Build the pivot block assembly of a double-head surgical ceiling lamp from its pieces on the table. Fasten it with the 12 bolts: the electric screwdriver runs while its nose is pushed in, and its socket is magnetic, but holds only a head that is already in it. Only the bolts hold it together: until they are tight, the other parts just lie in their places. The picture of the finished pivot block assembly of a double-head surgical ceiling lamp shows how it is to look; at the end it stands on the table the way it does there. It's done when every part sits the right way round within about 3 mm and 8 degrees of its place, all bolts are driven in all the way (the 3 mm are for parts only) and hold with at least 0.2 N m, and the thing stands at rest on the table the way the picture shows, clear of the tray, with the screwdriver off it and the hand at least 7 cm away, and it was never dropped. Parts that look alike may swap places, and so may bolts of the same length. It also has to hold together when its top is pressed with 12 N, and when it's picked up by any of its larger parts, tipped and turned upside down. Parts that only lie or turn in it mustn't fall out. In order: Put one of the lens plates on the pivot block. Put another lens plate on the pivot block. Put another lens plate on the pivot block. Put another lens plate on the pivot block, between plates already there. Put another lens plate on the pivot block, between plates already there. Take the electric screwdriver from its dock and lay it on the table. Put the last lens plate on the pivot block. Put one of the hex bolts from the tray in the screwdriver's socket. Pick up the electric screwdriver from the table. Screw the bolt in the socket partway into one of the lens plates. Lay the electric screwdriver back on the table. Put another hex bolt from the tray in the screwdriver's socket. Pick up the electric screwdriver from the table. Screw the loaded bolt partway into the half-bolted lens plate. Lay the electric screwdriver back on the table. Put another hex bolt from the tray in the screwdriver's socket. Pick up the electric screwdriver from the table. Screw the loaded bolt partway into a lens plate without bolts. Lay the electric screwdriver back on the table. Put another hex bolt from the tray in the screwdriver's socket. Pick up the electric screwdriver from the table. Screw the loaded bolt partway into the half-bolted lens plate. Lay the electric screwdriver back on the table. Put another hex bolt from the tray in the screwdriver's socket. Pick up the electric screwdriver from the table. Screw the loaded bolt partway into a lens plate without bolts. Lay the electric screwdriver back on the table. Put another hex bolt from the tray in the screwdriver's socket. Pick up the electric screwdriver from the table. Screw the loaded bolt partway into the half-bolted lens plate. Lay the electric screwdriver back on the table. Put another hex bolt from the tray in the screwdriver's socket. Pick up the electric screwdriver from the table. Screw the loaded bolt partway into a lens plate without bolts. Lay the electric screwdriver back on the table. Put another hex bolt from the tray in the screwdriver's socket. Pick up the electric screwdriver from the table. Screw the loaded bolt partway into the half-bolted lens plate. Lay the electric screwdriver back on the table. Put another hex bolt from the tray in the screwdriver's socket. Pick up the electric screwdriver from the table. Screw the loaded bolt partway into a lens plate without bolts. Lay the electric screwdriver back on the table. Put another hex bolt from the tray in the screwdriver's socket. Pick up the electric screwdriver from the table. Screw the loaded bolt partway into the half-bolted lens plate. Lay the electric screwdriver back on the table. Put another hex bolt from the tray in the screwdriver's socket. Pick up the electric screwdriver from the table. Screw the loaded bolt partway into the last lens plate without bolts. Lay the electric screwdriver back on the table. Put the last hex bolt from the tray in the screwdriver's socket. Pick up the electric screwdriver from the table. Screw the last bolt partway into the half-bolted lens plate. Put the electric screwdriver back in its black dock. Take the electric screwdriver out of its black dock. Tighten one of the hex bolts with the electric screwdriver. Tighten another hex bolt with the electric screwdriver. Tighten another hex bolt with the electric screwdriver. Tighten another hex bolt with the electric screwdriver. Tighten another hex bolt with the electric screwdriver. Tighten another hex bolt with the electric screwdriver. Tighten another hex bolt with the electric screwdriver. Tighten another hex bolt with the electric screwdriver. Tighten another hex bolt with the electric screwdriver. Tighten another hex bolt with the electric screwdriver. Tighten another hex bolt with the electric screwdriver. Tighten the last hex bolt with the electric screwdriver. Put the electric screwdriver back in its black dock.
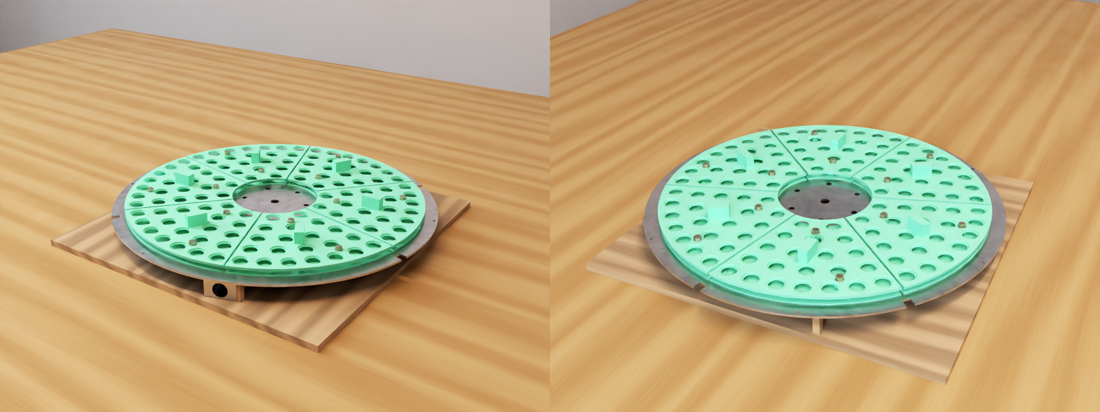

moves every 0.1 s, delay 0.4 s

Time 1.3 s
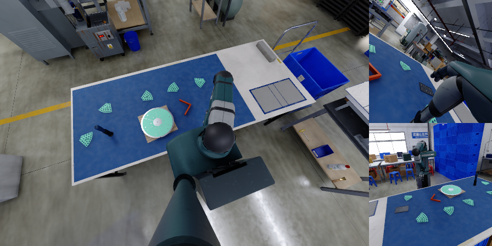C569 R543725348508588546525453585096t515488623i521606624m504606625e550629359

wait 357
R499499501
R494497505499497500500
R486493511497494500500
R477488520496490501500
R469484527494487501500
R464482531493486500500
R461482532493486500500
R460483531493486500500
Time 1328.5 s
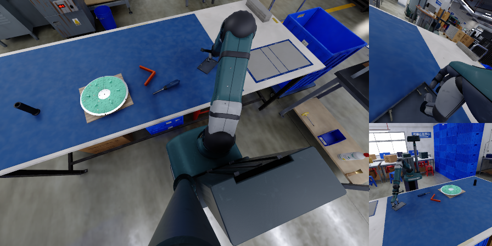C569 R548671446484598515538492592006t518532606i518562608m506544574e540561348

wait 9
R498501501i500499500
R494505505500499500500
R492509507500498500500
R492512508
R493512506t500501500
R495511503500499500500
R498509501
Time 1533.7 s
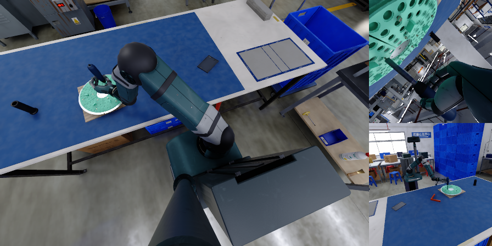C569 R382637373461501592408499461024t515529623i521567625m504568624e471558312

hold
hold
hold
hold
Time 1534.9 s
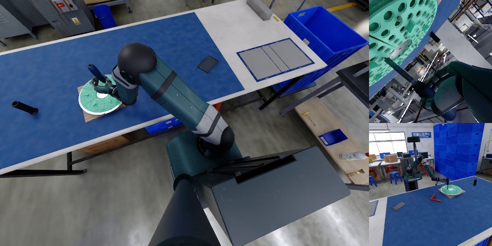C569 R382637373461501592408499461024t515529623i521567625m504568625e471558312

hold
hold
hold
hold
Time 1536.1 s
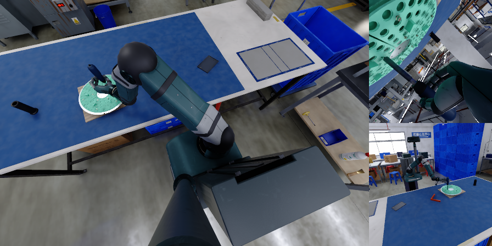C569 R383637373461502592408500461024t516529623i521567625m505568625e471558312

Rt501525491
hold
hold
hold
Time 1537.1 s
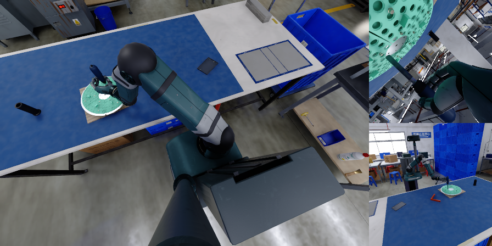C569 R383638373461502592408500461024t517528624i521567625m505567624e471559312

hold
hold
hold
Rt500525491
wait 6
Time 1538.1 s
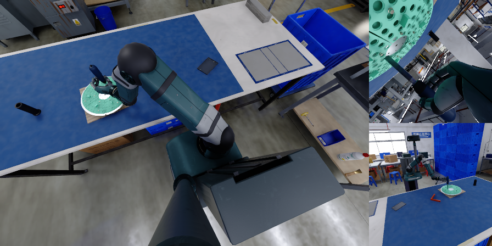C569 R383638373461502592408500461024t516529623i521567625m505568624e471559312

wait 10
R500497500
R500490500
R501482500
R502476501
R504475502498501500500
R513483506493502500500
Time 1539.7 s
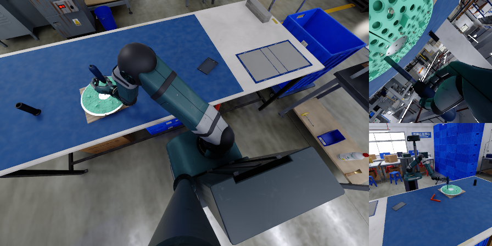C569 R383638373461502592408500461024t516529623i521567625m505568624e471558312

R522493509487504500500
R529501511484505500500
R532504513482507500500
R533506514481508500500
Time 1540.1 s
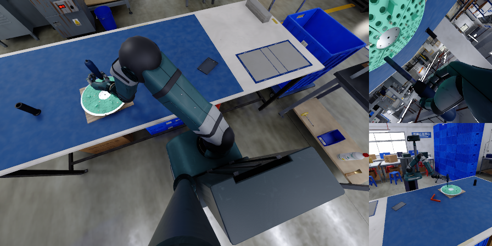C569 R383629374461502592408499461024t516529623i521567625m505568624e475553310

R532506515481509501500
R532506514481509501500
R532505513481510501500
R533504512481511502500
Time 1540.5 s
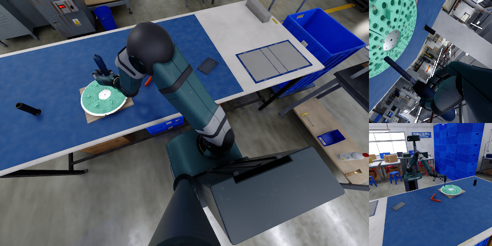C569 R394630378468522592405492469024t516529623i521567625m505568625e483546310

R533504510481511502500
R532505510481512502500
R532505509481513502500
R532505508481514503500
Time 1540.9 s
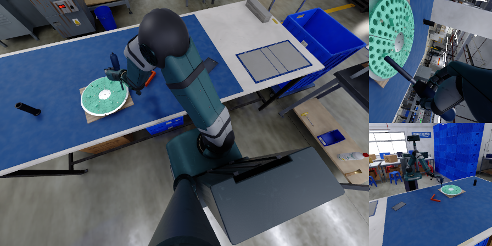C569 R408633383479547586403483485024t516529623i521567625m505568625e491541309

R533505508481515503500
R534505508481515503500
R534505507482516503500
R535505506482517503500
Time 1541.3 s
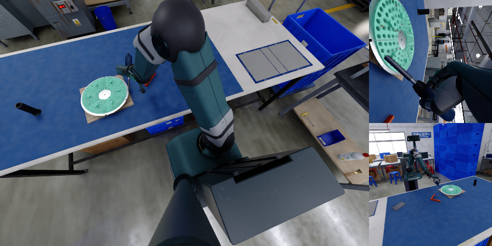C569 R422637386490569572403479507024t516529623i521567625m505568625e498537309

R535506506483517503500
R536506505484517503500
R537508504486517503500
R539508503487518503500
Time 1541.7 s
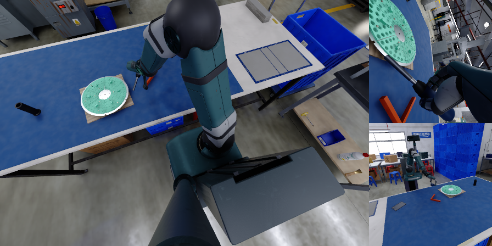C569 R436640387500586551408480534024t516529623i521567625m505568625e503534308

R540508502487518503500
R540509501488518503500
R539511500489517503500
R533515500491514502500
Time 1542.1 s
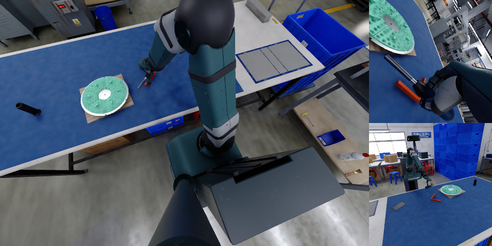C569 R450644388506596529421486560024t515529623i521567625m505568625e508533308

R525519501493511501500
R516524501496507501500
R510524501498504500500
R505520501
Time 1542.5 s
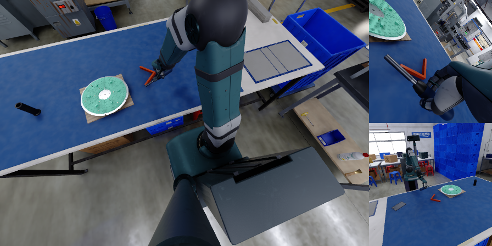C569 R466648387505599510440495580024t515529623i521567625m505568625e513532309

R502514501
Rt503525491
hold
R501499500
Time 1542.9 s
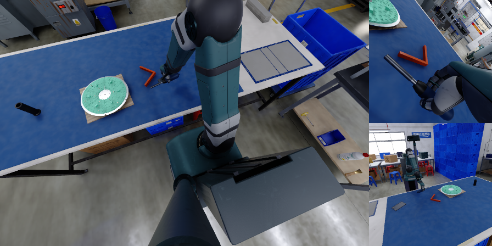C569 R473658386504600502450500586024t515529623i521567625m505568625e512534314

hold
hold
hold
hold
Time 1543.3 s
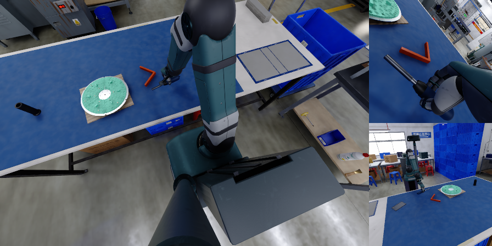C569 R473662387505600502450501587024t515529623i521567625m505568625e511536317

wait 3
R500502500
R499509500500501501500
R499514500499502502500t504525491
R499516500499503502500
R500514500
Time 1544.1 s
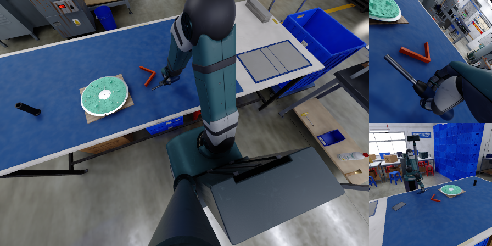C569 R473662387505600502450501587024t515529623i521567625m505568625e511536317

R500510499t503525491
R500507499
R500506499
R500506500
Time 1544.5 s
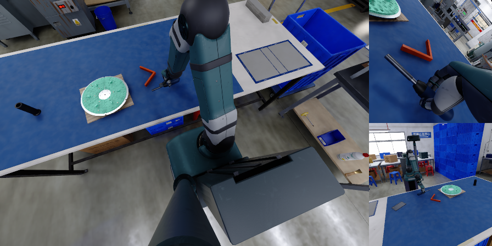C569 R473667386503600501452500588024t516529623i521567625m505568625e509539321

R501506500
R501506500
R501506500
R500504500
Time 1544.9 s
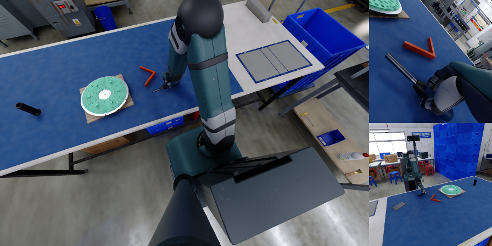C569 R473671386502600501453500588024t516529623i521567625m505568625e507541324

hold
Rt502525491
hold
hold
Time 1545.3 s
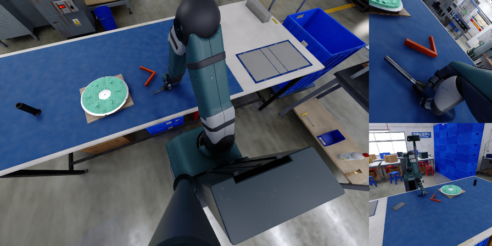C569 R473674386502600501452500588024t516529623i521567625m505568624e507543326

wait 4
R501502500t501519494i500486496m500494498
Rt500507499i500495499m500498500
R501502501t500499500i500501500m500501500
Rt500497500i499503500m500503500
Rt500496500i499505500m500505500
Rt499484500i500516500m500516501
Rt499483500i500513500m500512501
Rt499489500i500509500
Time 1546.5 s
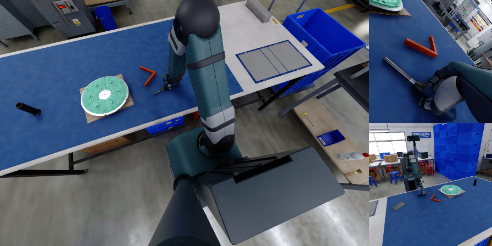C569 R473674387502600501452500588027t517526624i521568625m505568624e506543326

Ri500502500
hold
R500499499t500499500i500502500m500502500
R500497500
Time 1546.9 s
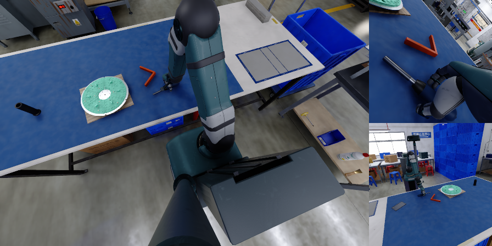C569 R473675387502600501453500588056t516511624i521582625m505582625e506543326

R500493500
R500487500
R500482500
R500478501
R501477501
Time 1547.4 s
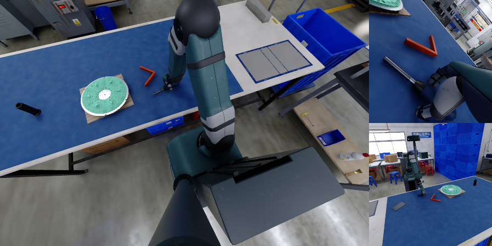C569 R473674386503600501453500588059t515510624i521584625m505584625e507543326

R501485500
R500494500
hold
hold
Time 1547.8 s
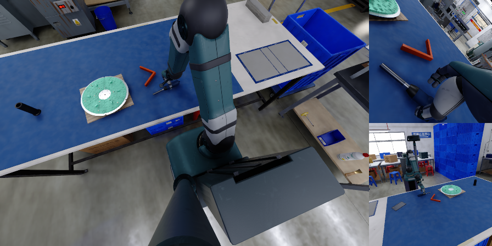C569 R473666387502600501453500588059t515510624i521584625m505584625e509539321

hold
hold
hold
hold
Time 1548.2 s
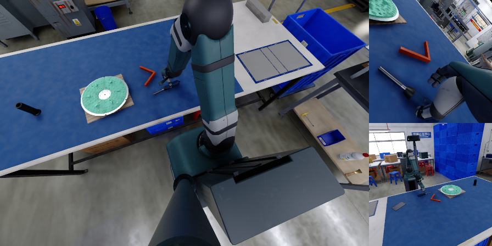C569 R473663387503600501453500588059t515510624i521584625m505584625e510537319

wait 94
Rt500499500i500501500
Rt500494501i499506501m500490497
Rt500487501i497514500m500470481
Rt500483500i495517499m501463462
Rt500484498i495515497m502471458
Ri497508498
hold
Rm500499494
Rt500499500m500500495
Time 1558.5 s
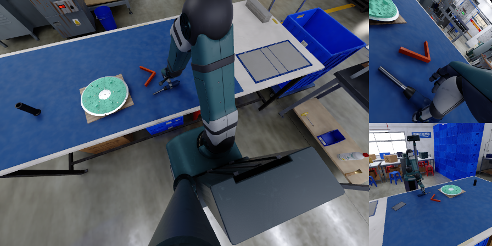C569 R473663387503600501453500588064t515498625i518598626m505556607e510537319

hold
hold
hold
hold
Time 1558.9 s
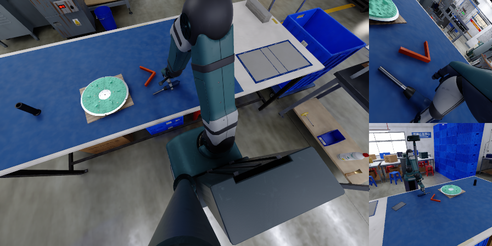C569 R473663387503600501453500588071t515488623i515605624m506543578e510537319

R501500501t500505501i500495501
R506498506499502500500i500494502
R513496513499504500500t500514503i500487503m500500498
R522497523498507500500t500526503i500474503m500500497
R531499532497510499500t501534501i501467501m500500497
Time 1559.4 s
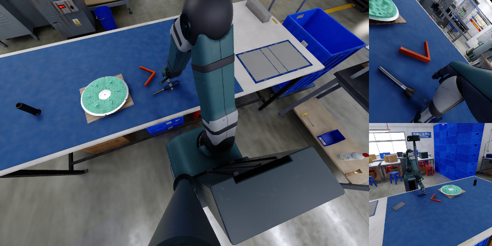C569 R473663387503600501453500588072t515488623i515605624m506543574e510537319

R537500538496512499500t501528499i501474499m500500497
R540500540496512499500t501517498i501485498m500500497
R543499538497511499500t499477498i499525498m500500502
R545498537497511499500t499472499m500499503
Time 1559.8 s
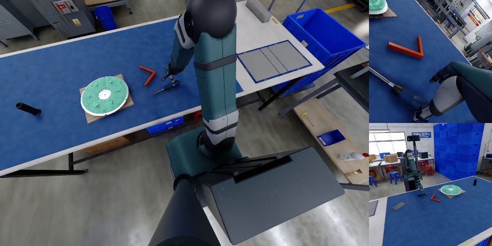C569 R479662394503600499460502591042t515507627i515585628m506543572e512537320

R547499535497511499500
R548499533497511500500m500501502
R549500530497511500500
R551501527497511500500m500501501
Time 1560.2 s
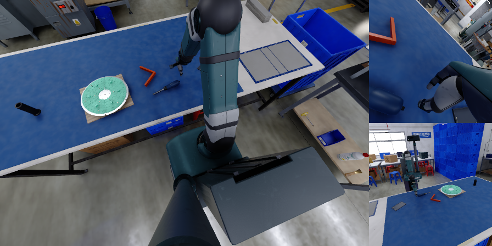C569 R496662409503600492476508597029t516517626i516578627m506543571e518541327

R553502524497511500500
R554501522497510500500
R555500521497510500500
R555500519497510500500
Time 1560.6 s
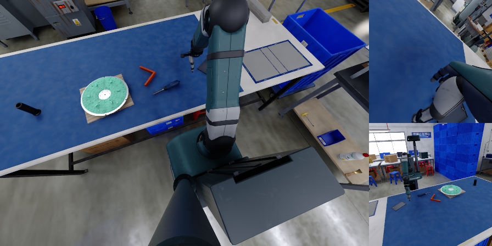C569 R515662422502599487492514599055t515499624i515594625m506544574e525546335

R553501516497510500500
R550502513497509500500
R542505510498507500500
R532510508499505500500
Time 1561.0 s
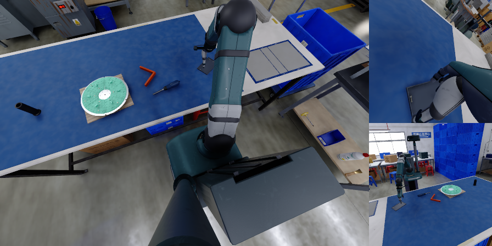C569 R537662431499598482507518598055t515499624i515594625m506544574e533551341

R518515505
R507517503500501500500
R502515501
R501511501
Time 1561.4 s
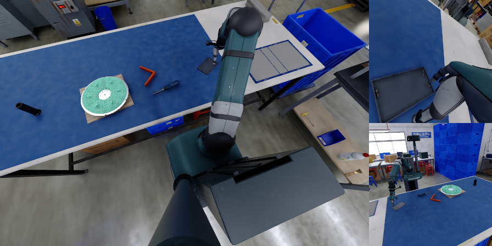C569 R555664436496597478518523596055t515499624i515594625m506544574e542558345

R501506500
R500502500
hold
hold
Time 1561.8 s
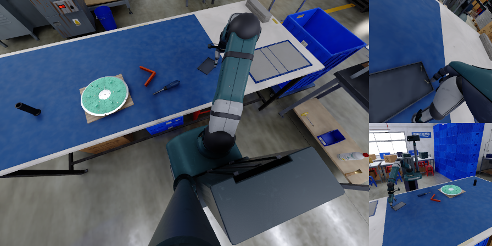C569 R558670437495597477520523595055t515499624i515594625m506544574e544563348

hold
R500500499
R500501496
R500501495
R500501494i500499500
R501502494i500497501
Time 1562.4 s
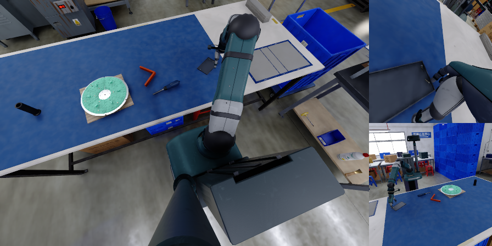C569 R558671437495597478520523595055t515499624i515594625m506544574e544564349

R499502494i500495501
R496502495i500493501
R500500500500500500500i501491502
R500500502i502489502
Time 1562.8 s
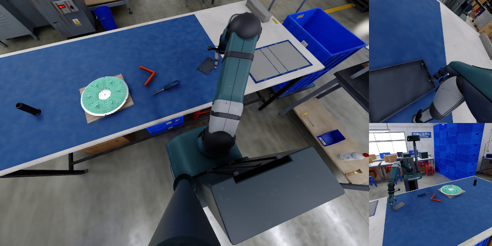C569 R558672435495597478520522595057t515499624i515599624m506544574e544562348

R500501501i502488502
hold
Ri502490502
R498501498i502489502
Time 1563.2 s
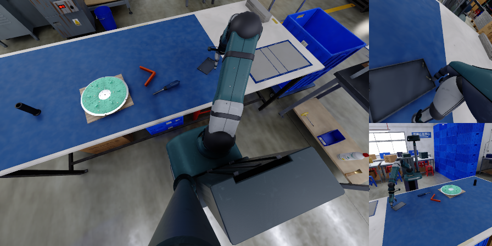C569 R559672435495598479520522596057t515499624i514598625m506544574e544561347

hold
R497501499498499500500i502488501
R497499499497499500500
R498495499i502488501
R498488500500499500500
R498485502504499499500i500498500
R500493507511500498500i499507500
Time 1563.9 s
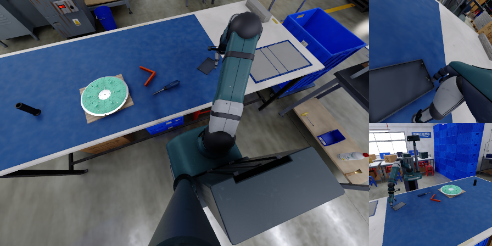C569 R559672435496598479520522596056t515499624i515596625m506544574e544562348

R501502511517500497500t500504500i499502496
R501507513518500497500t501509495i500491482
R501508513516500497500t500512487
R502508511510500498500t501513483i501491486
